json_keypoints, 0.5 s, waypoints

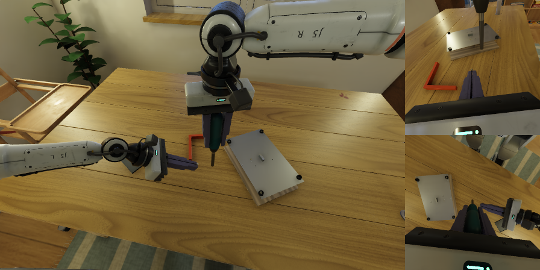R 423 -20 1015, -1 0 -100, -17 99 0, 31. L 445 47 843, 19 -76 -62, -97 -24 0, 2. Base. Camera 148 3 1360, 65 2 -76, 4 -100 0
{"right": {"points": [424.1, -19.3, 1135.0, 427.7, -44.5, 1015.0, 418.9, 5.5, 1015.0]}, "left": {"points": [422.0, 138.1, 917.7, 434.4, 44.2, 843.3, 455.3, 49.5, 843.2]}, "base": [0.0, 0.0, 0.000]}

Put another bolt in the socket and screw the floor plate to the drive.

{"right": {"points": [424.0, -19.4, 1136.0, 424.9, -29.7, 1016.0, 421.5, -9.5, 1016.0]}, "left": {"points": [430.0, 115.4, 894.5, 418.7, 4.2, 849.8, 438.9, 4.0, 849.8]}}
